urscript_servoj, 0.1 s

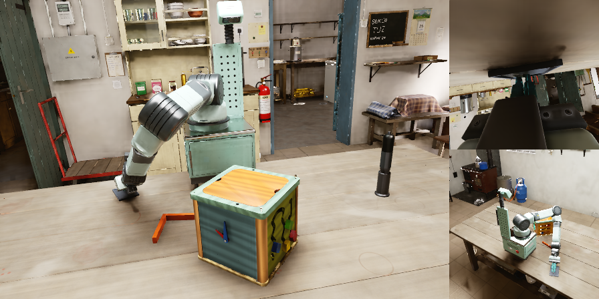R joints 20 88 -41 124 -39 6 -19, -34 -380 21, -77 -32 -55, 39 -92 -1, 7. Camera 1130 -139 536, -94 14 -33, 16 98 -6
servoj([0.3480, 1.5296, -0.7239, 2.1713, -0.6824, 0.1084, -0.3324])
rq_move(237)

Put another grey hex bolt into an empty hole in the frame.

rq_move(255)
